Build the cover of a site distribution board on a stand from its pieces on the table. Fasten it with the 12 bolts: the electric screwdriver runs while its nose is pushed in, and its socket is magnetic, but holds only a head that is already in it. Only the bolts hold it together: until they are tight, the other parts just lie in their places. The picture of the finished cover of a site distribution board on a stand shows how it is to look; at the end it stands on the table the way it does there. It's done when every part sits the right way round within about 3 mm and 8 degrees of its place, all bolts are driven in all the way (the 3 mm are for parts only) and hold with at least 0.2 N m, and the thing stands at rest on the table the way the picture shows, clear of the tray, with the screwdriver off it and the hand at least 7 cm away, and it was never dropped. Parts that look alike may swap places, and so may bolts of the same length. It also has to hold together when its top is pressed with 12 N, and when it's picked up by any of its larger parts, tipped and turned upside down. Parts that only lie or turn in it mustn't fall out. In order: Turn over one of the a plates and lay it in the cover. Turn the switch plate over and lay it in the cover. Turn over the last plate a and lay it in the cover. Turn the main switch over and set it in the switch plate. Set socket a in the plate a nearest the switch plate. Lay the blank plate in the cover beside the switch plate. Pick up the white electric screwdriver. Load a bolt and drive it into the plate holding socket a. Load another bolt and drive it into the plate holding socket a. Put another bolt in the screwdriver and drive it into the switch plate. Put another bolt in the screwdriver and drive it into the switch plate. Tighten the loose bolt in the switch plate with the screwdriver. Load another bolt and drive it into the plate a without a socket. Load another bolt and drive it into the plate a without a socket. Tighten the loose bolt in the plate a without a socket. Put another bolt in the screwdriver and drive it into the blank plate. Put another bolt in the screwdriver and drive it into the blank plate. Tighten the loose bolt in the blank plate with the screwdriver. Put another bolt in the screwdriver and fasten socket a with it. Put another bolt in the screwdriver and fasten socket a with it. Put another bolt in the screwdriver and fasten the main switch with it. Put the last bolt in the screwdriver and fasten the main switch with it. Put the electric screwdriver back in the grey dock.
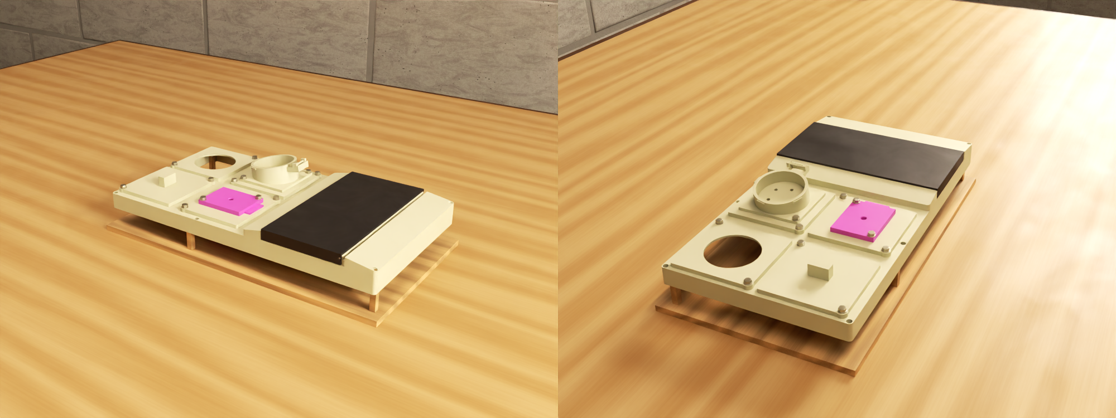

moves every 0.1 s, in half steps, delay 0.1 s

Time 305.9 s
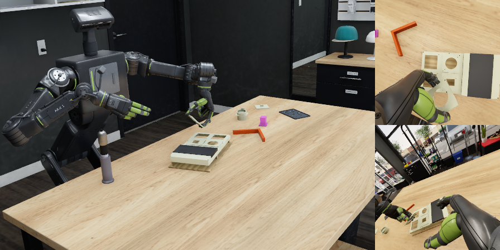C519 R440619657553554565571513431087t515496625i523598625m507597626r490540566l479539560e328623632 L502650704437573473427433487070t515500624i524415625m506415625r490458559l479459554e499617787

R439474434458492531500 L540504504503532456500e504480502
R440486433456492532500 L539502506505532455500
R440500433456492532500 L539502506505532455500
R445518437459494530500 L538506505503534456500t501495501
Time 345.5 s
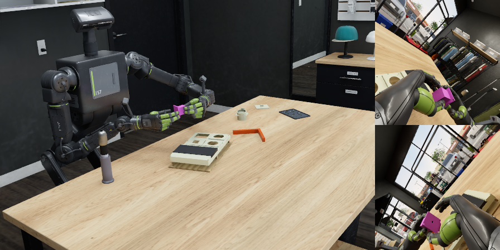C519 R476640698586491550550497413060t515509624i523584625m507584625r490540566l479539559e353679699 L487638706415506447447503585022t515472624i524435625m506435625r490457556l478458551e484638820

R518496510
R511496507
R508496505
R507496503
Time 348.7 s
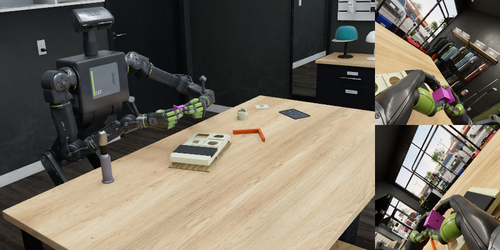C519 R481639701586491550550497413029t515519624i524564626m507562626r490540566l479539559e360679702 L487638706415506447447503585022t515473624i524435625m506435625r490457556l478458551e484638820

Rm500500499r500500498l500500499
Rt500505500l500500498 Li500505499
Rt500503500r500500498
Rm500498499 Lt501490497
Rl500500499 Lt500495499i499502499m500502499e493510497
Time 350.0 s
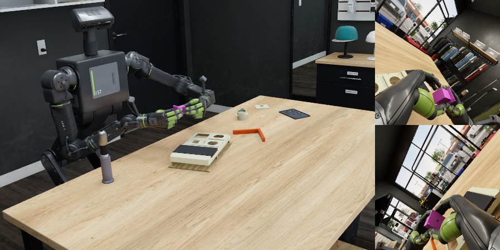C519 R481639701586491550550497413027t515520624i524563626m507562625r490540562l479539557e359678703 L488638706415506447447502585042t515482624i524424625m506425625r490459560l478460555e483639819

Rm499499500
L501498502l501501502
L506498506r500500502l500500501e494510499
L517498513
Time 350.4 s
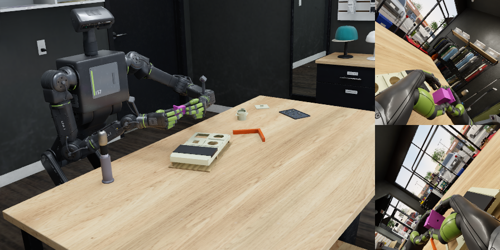C519 R481639701586491550550497413027t515520624i524563626m506563625r490540562l479539557e359678703 L488638706415506447447503585043t515482624i524424625m506425625r490461564l479462557e483639819

L525500518r500499501l500499501
L531498521r500499501
L534496521l500499501e497508495
L527494517l500500501
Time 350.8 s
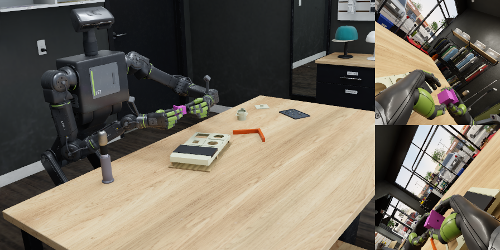C519 R481639701586491550550497413027t515520624i524563626m506563625r490540562l479539557e360678702 L494638710415507447447503585043t515482624i524424625m506425625r490460566l479461559e482641819

L516496511
L506496506
hold
hold
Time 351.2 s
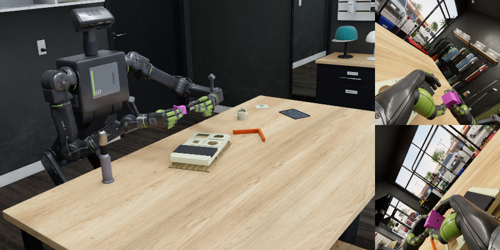C519 R481639701586491550550497413027t515520624i524563626m506563625r490540562l479539557e360678703 L498638712415506447447503585043t515482624i524424625m506425625r490460566l479461559e482641819

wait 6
R499498498498500501500 L499498503501500497500
R501498497495498503500 L502498508505498492500
R504500495488494507500 L507498515512496485500
R509504492480492517500 L511496529522494475500
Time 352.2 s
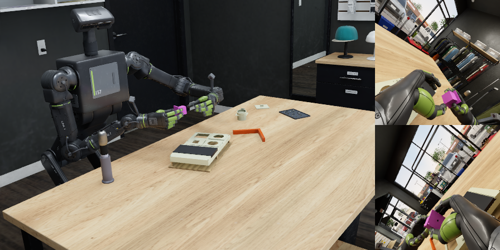C519 R482639700586494551551495414027t515520624i524563626m506563625r490540562l479539557e360678698 L499638714416511447447502585043t515482624i524424625m506425625r490460566l479461559e482638821

R513508490471490525500e524478398 L515496540532492464500
R515508491464486529500 L520496551539490457500
R519508488462484533500 L522498555543488452500
R520508487458484535500 L522502555544488449500
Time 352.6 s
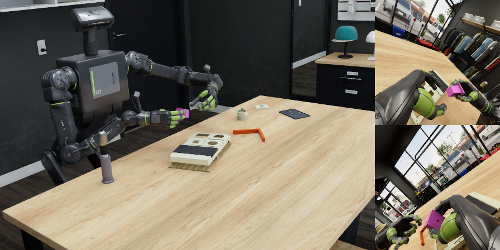C519 R485642699579522557560487421027t515520624i524563626m506562625r490540562l479539557e368671675 L503640723428546449441497581043t515482624i524424625m506425625r490460566l479461559e484621833

R521508489458484535500 L521504553544490449500
R521508492458484535500 L519504550543490452500
R519510493458484535500 L517504551542488453500
R521508492458482535500 L518506552542488451500
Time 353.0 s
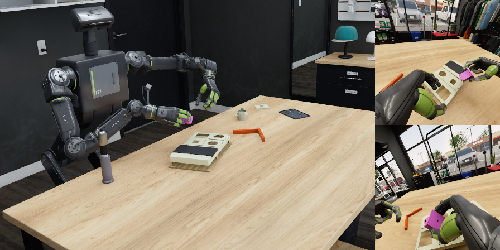C519 R489646696562559552573481434027t515520624i524563626m506562625r490540562l479539557e381657659 L509642735456583466432494574043t515482624i524424625m506425625r490460566l479461559e482609839

R521506492458482535500 L517506551542490451500
R522506494458484535500e570424476 L516506544541490456500
R523510495458484535500 L511506538534492463500
R525512494457484533500 L507504524522494475500
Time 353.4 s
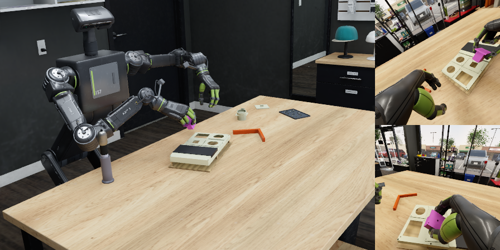C519 R494650694536586535585484450027t515520624i524563626m506562625r490540562l479539557e395641653 L514645747489599492425497566043t515482624i524424625m506425625r490460566l479461559e481606840

R523514495459484532500 L504500514514496484500
R522516494462486530500 L499500506
R520518495467488527500
R515520498475490520500
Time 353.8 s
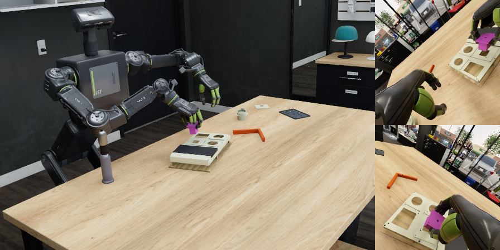C519 R498654692514598513592492463027t515520624i524563626m506563625r490540562l479539557e405631656 L516646750499600500423499564043t515482624i524424625m506425625r490460566l479461559e481606840

R507518500482494513500
R500514500
R497508499497500502500
R497504499500500500500
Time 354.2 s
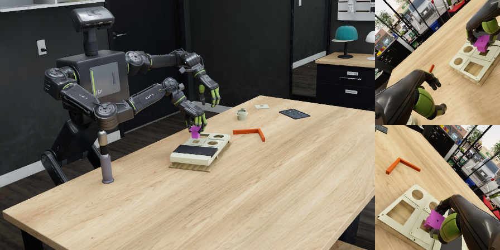C519 R500659691502600500595498468027t515520624i524563626m506563625r490540562l479539557e411628660 L516646750499600500423499564043t515482624i524424625m506425625r490460566l479461559e481607840

R498498501
hold
hold
hold
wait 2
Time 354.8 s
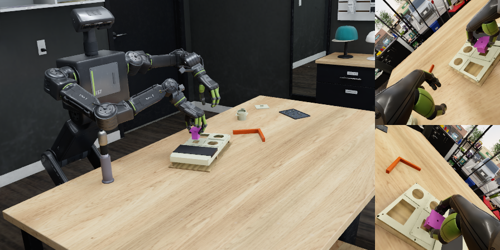C519 R500659691502600500595498468027t515520624i524563626m506563625r490540562l479539557e411628661 L516646750499600500423499564043t515482624i524424625m506425625r490460566l479461559e481607840

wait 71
R496498500501500497500
R494500499502500492500
R492502498504500488500
R490504499507500484500
R490506499507500481500e473520483
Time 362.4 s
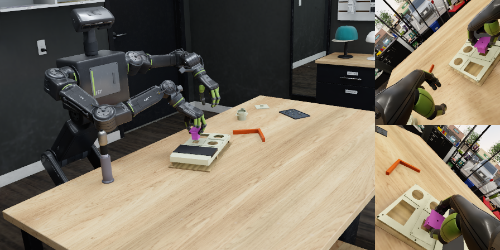C519 R499659691507600501594494468027t515520624i524563626m506563625r490540562l479539557e408630659 L516646750499600500423499564043t515482624i524424625m506425625r490460566l479461559e481606840

R492506498506500482500
R493506500504500488500
R494506501503500493500
R497504499
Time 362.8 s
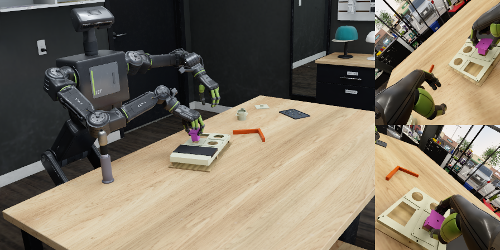C519 R498661692519598506593484467027t515520624i524563626m506563625r490540562l479539557e402635656 L516646750499600500424499564043t515482624i524424625m506425625r490460566l479461559e481606840

R497504499501500497500
R496504498
R496502498
R497500499
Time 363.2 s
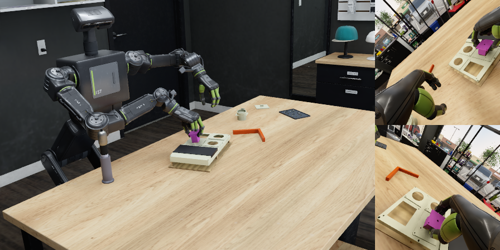C519 R498663691521598506593482467027t515520624i524563626m506563625r490540562l479539557e401636655 L516646750499600500423499564043t515482624i524424625m506425625r490460566l479461559e481606840

hold
hold
hold
R497498499
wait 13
R496496500500502500500
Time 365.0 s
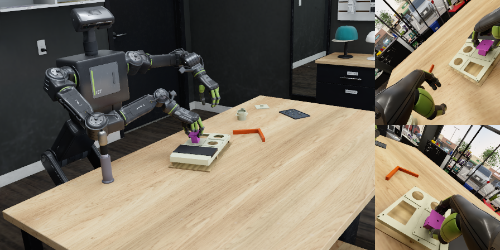C519 R498663691521598506593483467027t515520624i524563626m506563625r490540562l479539557e401636655 L516646750499600500423499564043t515482624i524424625m506425625r490460566l479461559e481606840

R493496500
R493500500498502504500t500504500i500497500m500498500
R497506499496500512500
R503506501496500512500
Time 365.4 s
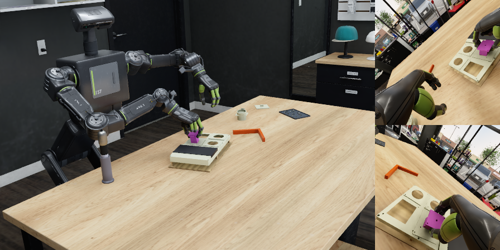C519 R498664691517599504593486467024t515523624i524561626m506561625r490540562l478539557e403635656 L516646750499600500423499564043t515482624i524424625m506425625r490460566l479461560e481606840

R500502500497500507500t500504499i499497499m500497499
hold
R497496499
hold
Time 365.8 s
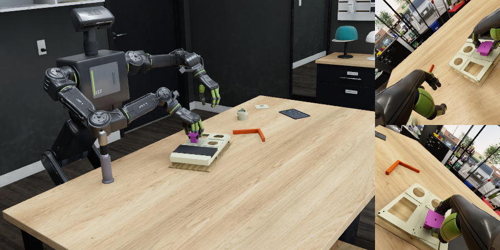C519 R498664691513599503594488467020t515524624i523560625m506559625r490540562l479539557e404634657 L516646750499600500423499564043t515482624i524424625m506425625r490460566l479461560e481606840

hold
hold
hold
hold
hold
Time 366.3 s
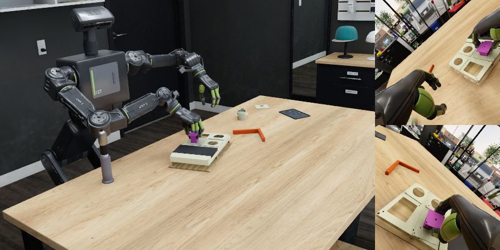C519 R498664691514599503594488467020t515525624i523560625m506559624r490540562l479539557e404634657 L516646750499600500423499564043t515482624i524424625m506425625r490460566l479461560e481606840

Rt500502500
hold
Ri500499500
hold
Ri500498500
hold
Rt500503500m500498500
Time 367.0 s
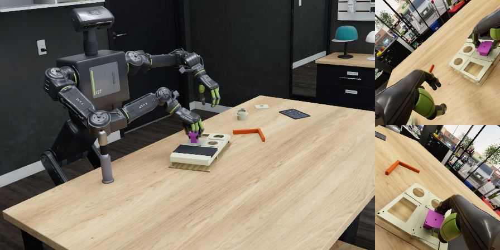C519 R498664691514599503594488467020t515524624i524559626m506559624r490540562l479539557e404634657 L516646750499600500423499564043t515482624i524424625m506425625r490460566l479461560e481606840

hold
hold
hold
R498500501500502500500
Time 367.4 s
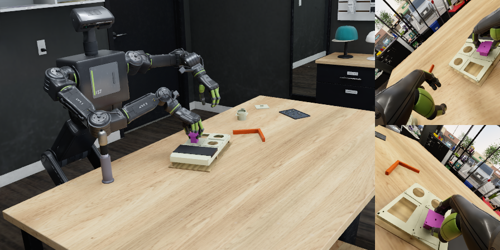C519 R498664691514599503594488467019t515524624i524559626m506559625r490540562l479539557e404634657 L516646750499600500423499564043t515482624i524424625m506425625r490460566l479461560e481606840

R498502501503504501500
R500506500504508502500
R499508498504510502500
R499508498506508501500t501505499i500497499
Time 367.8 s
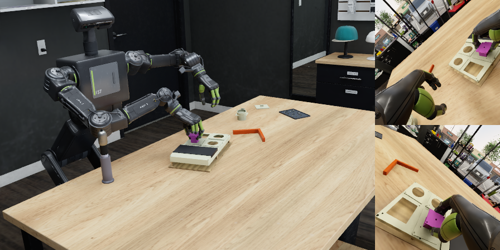C519 R498666691512599505592490462020t515524624i523559626m506559625r491540562l478539557e405635658 L516646750499600500423499564043t515482624i524424625m506425625r490460566l479461560e481606840

R500508500504508500500
R498506501503506501500m500497499
R498504501503504501500t500502500i500499500m500499500
Rt500500501i499500500m500499500
